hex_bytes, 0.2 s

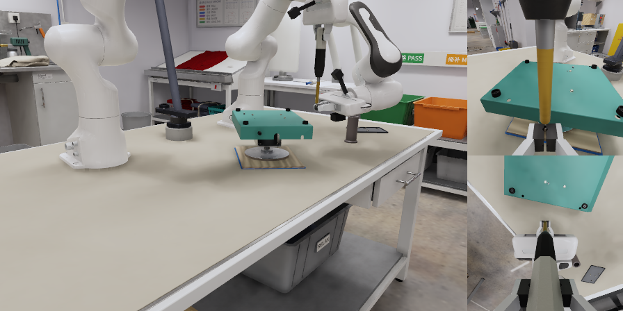R 261 -26 1195, 4 100 1, -28 0 96, 28. L 270 185 1198, -95 14 -28, -28 0 96, 2. Camera 345, 0 28 96, 100 -2 0

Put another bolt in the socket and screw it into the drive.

800801800800800800FF88127FD7F6800800800F3E
